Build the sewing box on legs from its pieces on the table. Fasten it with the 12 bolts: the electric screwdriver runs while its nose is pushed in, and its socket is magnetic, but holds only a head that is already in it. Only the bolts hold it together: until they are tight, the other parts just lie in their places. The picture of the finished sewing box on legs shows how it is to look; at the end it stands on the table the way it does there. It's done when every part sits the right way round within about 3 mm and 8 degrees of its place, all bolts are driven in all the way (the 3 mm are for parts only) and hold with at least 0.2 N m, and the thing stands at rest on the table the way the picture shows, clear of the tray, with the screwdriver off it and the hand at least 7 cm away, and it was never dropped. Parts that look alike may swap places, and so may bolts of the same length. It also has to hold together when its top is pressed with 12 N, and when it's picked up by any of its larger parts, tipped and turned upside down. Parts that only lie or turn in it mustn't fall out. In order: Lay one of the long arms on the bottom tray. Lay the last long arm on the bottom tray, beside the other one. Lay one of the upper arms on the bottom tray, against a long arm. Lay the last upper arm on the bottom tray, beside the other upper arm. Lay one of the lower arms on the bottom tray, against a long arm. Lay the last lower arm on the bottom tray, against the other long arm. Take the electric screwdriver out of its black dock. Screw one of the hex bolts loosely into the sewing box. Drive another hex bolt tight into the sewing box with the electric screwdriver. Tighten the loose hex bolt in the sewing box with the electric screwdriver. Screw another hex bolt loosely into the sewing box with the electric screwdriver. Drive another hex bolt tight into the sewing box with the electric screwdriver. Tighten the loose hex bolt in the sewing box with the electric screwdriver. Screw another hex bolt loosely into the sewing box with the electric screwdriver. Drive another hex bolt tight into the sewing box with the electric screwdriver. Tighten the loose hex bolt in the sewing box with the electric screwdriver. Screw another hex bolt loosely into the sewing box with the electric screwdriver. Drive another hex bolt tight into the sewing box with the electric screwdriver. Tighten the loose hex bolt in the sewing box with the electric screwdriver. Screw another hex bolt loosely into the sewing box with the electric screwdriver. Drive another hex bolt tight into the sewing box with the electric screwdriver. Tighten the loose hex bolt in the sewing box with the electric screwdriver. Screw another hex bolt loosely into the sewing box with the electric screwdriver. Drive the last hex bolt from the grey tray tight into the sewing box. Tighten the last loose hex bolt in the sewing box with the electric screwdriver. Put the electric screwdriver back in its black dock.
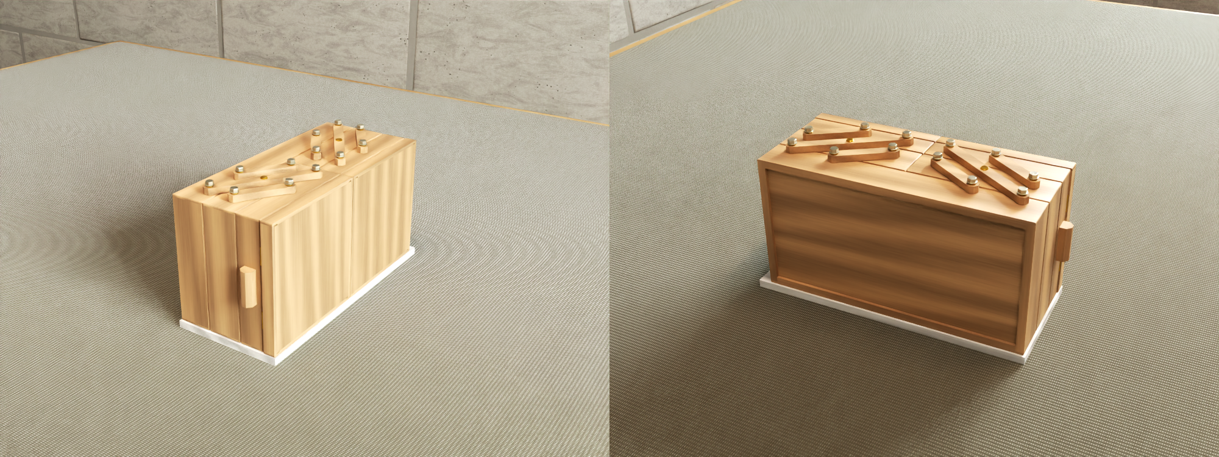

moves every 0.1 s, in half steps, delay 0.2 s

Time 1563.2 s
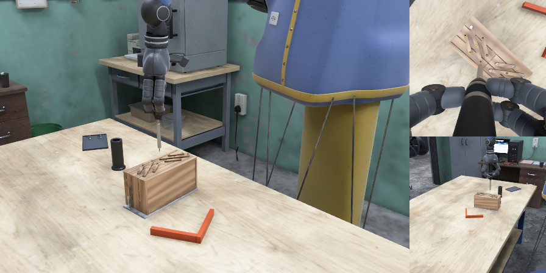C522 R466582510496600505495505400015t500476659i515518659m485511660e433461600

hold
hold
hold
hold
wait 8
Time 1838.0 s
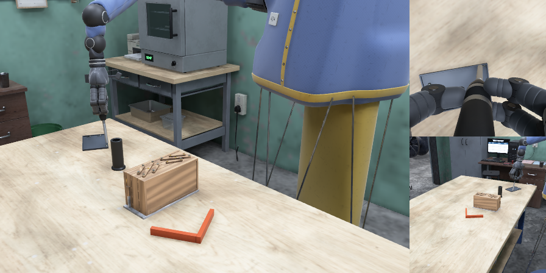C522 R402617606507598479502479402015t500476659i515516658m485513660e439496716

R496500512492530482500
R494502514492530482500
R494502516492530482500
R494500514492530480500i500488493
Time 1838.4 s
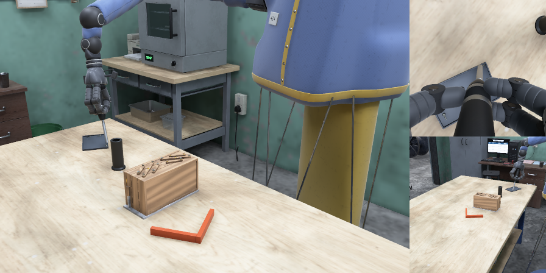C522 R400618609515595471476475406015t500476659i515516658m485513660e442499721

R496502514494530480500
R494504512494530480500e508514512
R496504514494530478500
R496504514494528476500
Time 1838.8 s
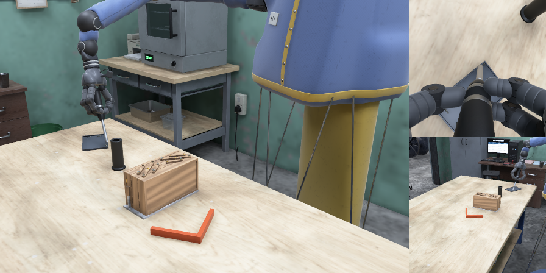C522 R399619612521590462451477416015t500476659i515516658m485513660e444503725

R496506514496528476500
R494504512496528476500
R494506512496526476500
R496506512496524476500
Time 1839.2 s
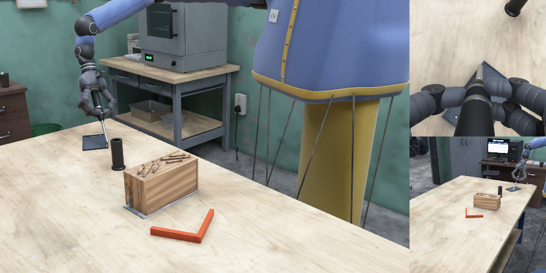C522 R397621615529583453429487431015t500476659i515516658m485513660e446507728

R496506512498526474500
R496506512498526474500
R496506512498524474500
R496508512498522472500
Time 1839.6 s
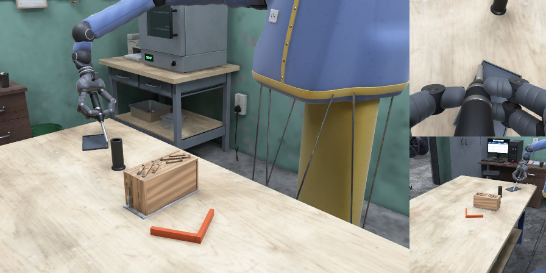C522 R396623617535577446417499445015t500476659i515516658m485513660e447511728

R496508510498522470500
R496508510498522470500
R498510510498522470500
R498510510500520470500e492522488
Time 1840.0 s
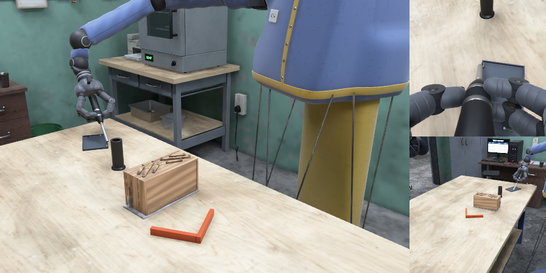C522 R395626620542568439411518459015t500476659i515516658m485513660e446516727

R498508508500520470500
R496508508500518470500i500489493
R498510510500516470500
R500510508500516472500
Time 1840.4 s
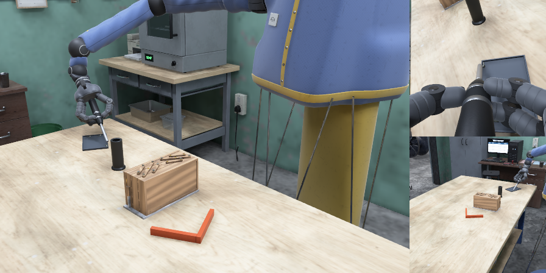C522 R394628622547557433412539473015t500476659i515516658m485513660e445521726

R500508506500514474500
R500506504500510478500
R500504502500508484500
Rm500491496
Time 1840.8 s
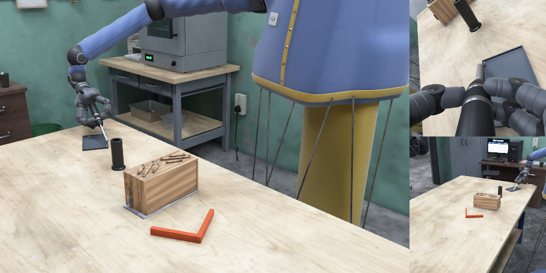C522 R393631623550548428419556481015t500476659i515516658m485513660e444527723

hold
R504494498502500500500
hold
hold
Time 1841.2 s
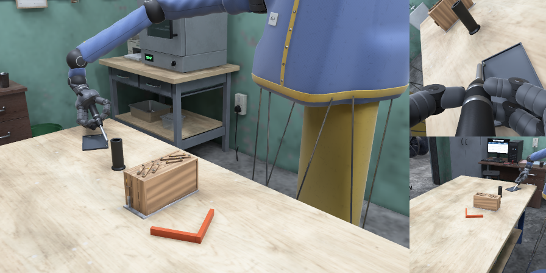C522 R393631623550546427421559483015t500476659i515516658m485513660e444528723

R502496500
hold
hold
hold
Rm500491495
hold
hold
hold
hold
hold
hold
Ri500489494
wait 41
Ri500490495
hold
hold
hold
hold
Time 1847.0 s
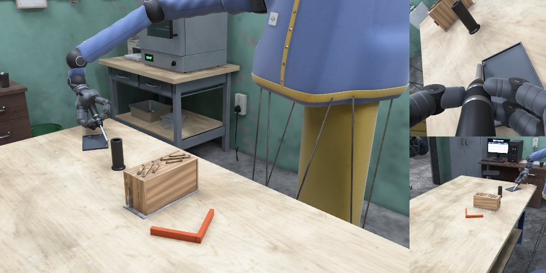C522 R393631623550546427421559483015t500476659i515516658m485513660e444528722

hold
hold
hold
hold
hold
hold
hold
hold
hold
hold
hold
hold
hold
hold
Rm500490494
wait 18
R496500498
R486504496500498500500
R486508494
R490510492500498500500
R500508496
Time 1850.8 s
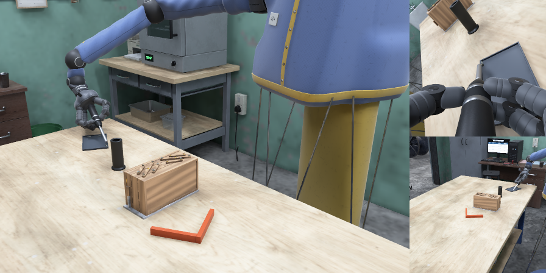C522 R391632623551546427422560482015t500476659i515516658m485513660e441528718

R506506498
R510502498
R512498496
R514498496
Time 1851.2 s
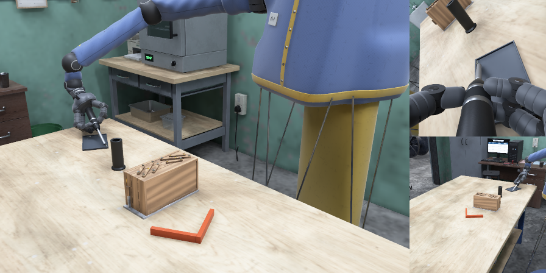C522 R390635622552545428422560482015t500476659i515516658m485513660e441529717

R512498496e498500496
R510496496
hold
hold
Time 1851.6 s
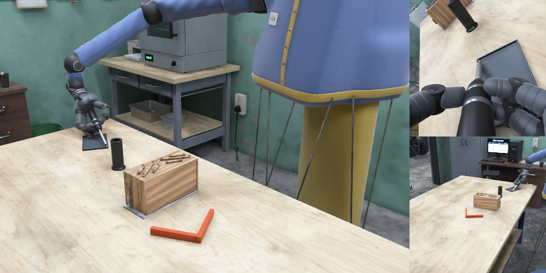C522 R392635621552545427422560482015t500476659i515516658m485513660e442529718

hold
hold
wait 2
Ri500491496
hold
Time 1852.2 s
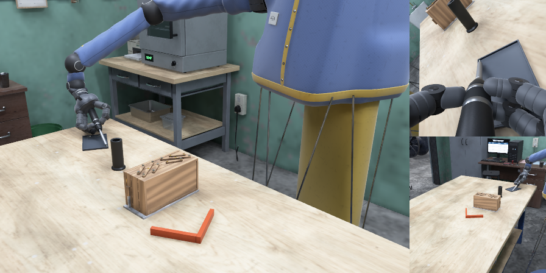C522 R392635621551545427422560482015t500476659i515516658m485513660e442529719

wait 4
R504496498
hold
R504498496
hold
R504496496m500490493
R504496500
R504496500
hold
